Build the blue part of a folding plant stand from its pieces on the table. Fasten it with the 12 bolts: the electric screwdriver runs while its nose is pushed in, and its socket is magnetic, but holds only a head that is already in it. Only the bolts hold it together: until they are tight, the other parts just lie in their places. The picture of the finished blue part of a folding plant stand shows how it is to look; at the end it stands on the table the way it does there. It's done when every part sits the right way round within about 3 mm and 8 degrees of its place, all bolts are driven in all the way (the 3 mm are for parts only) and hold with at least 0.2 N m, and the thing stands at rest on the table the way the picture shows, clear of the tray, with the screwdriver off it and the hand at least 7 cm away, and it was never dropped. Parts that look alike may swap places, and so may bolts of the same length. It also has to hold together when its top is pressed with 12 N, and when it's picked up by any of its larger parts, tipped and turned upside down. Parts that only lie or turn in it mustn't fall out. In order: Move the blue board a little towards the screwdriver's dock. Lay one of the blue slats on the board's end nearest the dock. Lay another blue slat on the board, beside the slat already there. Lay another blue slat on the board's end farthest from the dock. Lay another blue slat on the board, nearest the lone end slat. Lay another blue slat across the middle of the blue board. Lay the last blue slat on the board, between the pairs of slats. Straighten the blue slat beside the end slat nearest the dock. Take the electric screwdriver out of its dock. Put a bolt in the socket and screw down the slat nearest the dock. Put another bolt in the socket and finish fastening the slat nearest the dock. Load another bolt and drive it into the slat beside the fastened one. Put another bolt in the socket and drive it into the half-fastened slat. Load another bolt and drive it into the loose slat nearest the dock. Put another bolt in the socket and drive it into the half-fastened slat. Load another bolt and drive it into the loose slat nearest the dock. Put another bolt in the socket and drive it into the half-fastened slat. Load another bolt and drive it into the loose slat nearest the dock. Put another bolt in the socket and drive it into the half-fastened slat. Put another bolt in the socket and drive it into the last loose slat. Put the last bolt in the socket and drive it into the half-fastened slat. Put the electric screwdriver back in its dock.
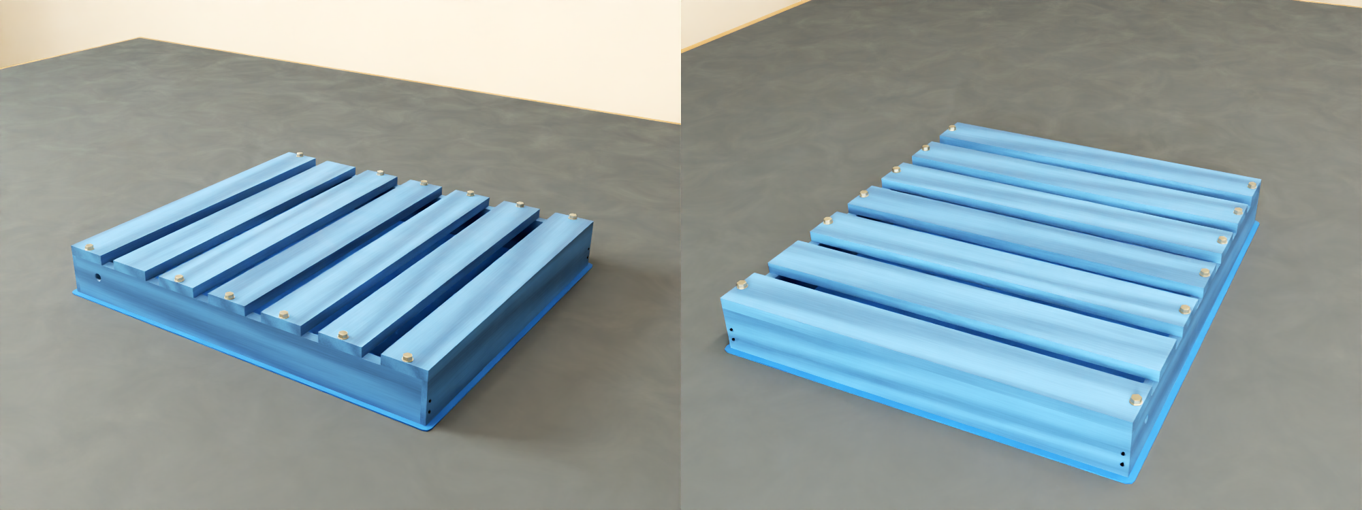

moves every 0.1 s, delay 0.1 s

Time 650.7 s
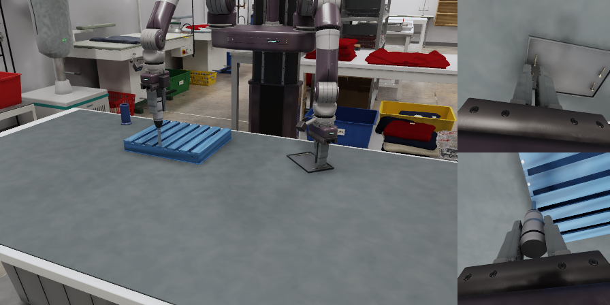C523 R439592561499600500548501588033e460487608 L572628533501600500468500595012e574508564

hold
R500503502
hold
hold
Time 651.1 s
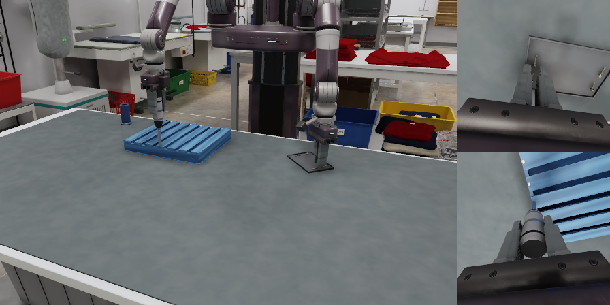C523 R439592561499600500547501588033e460487608 L572628533501600500468500595012e574507564

hold
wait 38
L500499502500501500500
R500502502 L500499504500503500500
R500500502 L500498507499506500500
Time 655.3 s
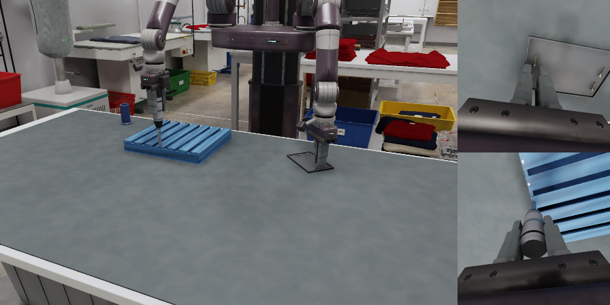C523 R439592561499600500548501588033e460487608 L572628534501600500469500595012e574507564

R500497502 L499498512499511500500
R501493502 L500497516500516500500
R504486502 L501497522501520500500
R509479502 L501496526500524500500
